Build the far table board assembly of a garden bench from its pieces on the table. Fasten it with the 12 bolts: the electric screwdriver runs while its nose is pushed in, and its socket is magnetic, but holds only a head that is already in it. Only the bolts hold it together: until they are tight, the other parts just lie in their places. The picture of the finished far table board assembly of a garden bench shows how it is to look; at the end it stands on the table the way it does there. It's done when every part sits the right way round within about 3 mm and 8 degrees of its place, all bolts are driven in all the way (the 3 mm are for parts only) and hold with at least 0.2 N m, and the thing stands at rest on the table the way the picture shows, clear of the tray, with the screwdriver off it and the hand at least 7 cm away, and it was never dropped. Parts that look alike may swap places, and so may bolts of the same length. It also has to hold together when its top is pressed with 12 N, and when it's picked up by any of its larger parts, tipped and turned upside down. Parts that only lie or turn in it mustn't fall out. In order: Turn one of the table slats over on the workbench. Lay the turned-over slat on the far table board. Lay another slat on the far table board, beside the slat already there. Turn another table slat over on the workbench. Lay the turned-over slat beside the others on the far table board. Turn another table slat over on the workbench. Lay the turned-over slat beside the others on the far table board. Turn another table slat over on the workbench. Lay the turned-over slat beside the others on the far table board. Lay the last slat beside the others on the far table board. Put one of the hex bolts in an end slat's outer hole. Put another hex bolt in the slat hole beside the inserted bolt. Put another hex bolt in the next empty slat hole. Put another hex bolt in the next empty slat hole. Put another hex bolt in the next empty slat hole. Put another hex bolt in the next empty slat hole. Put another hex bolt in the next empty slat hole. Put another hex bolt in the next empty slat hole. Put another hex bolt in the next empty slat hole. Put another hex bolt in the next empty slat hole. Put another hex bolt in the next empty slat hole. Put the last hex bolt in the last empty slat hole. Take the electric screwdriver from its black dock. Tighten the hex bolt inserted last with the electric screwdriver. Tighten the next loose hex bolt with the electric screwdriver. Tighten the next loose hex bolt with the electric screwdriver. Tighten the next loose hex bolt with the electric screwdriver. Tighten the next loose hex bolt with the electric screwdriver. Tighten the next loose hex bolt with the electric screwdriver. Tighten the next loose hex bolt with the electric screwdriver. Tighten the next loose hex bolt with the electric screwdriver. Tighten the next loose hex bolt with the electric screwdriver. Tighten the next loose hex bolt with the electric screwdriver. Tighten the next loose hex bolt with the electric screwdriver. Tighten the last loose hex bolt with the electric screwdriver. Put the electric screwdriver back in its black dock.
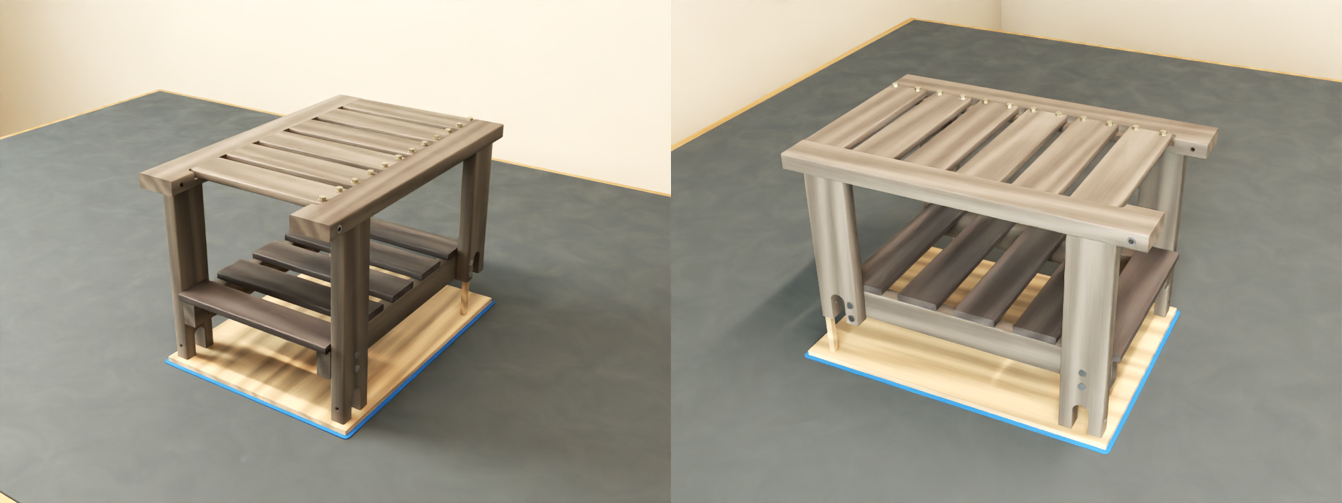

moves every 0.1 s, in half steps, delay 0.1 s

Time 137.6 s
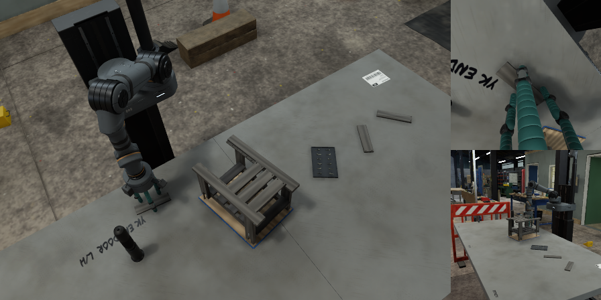C553 R404808423501600500458500591072e406675432

hold
hold
hold
hold
hold
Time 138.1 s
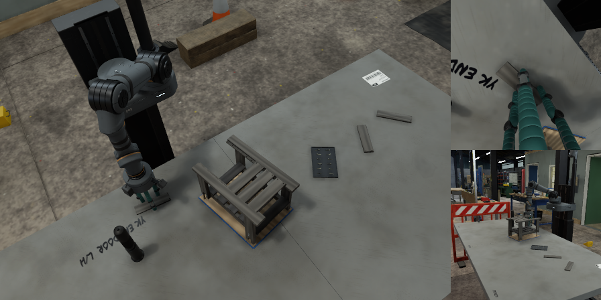C553 R404808423501600500458500591055e406675432

hold
hold
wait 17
R500498500
R504484501
R507464501500498500500e514466518
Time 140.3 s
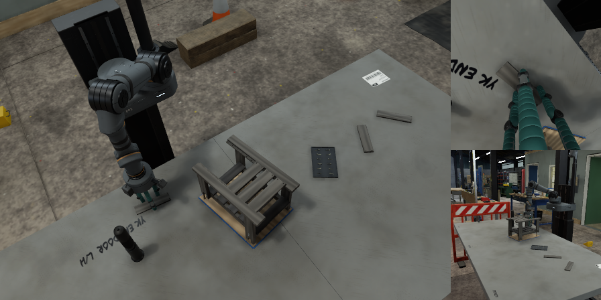C553 R404807423501600500458500591054e406674432

R516438502e525446542
R523416503502498501500
R531390506502496504500
R535384504502496504500
R539398502502496501500
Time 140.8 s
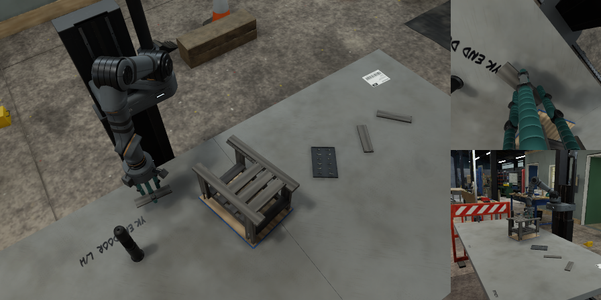C553 R410787423499600499455501589054e415655446

R540404501501496498500
R544404501501494498500
R548404504501494498500
R553408503502494501500
R560414501502494501500
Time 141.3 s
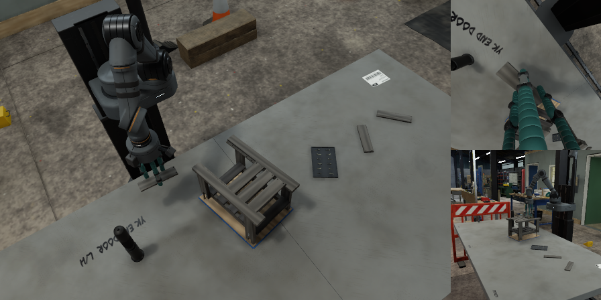C553 R421760424499600498451501587054e424641465

R572424502501492498500
R583436504501490498500
R594456502500488500500
R604476502500488500500
R612494503500488500500
